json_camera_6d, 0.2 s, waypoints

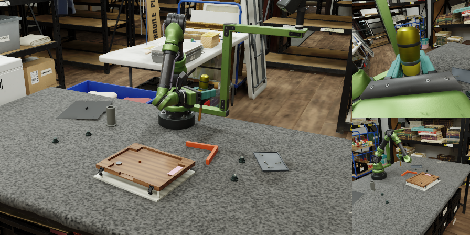R 126 -103 1659, 83 -19 53, 56 30 -77, 44. Camera 731, 1 -93 -36
{"arm": {"position": [0.126, -0.103, 1.659], "rotation": [0.007, -0.936, -0.353, 0.563, 0.295, -0.772], "gripper": 0.044}}

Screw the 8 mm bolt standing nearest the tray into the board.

{"arm": {"position": [0.145, -0.096, 1.644], "rotation": [0.008, -0.936, -0.353, 0.496, 0.310, -0.811], "gripper": 0.034}}
